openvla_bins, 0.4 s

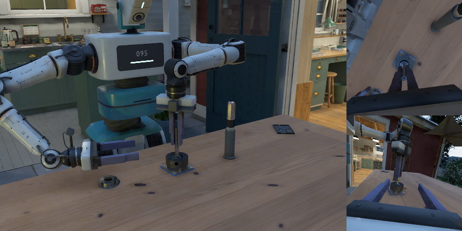R -133 114 1096, 98 -10 20, 22 29 -93, 100. L 12 91 1159, 2 95 31, 96 8 -28, 14. Base. Camera 540, -1 -95 -30

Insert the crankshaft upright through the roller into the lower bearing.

128 128 128 128 128 128 199 129 133 130 128 128 128 0 128 128 128
